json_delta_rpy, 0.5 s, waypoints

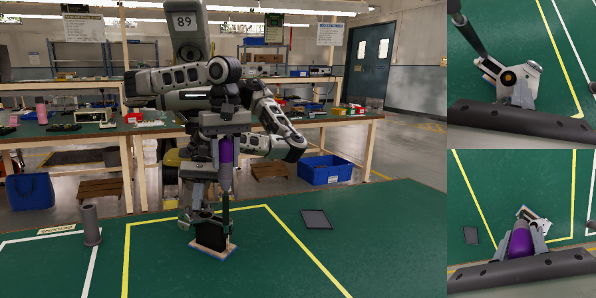R 529 58 1014, 0 1 -100, 18 -98 -1, 36. L 453 -13 865, 57 -17 -80, -28 -96 0, 0. Base. Camera 1174 -16 1234, -95 10 -28, 11 99 -1

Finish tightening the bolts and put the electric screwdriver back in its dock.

{"right": {"position": {"x": -9.1, "y": 7.7, "z": 9.9}, "rotation": {"roll": -0.2, "pitch": 0.0, "yaw": 0.0}, "grip": 0.24}, "left": {"position": {"x": 0.3, "y": 2.1, "z": -7.9}, "rotation": {"roll": 0.6, "pitch": 1.0, "yaw": 0.3}}}
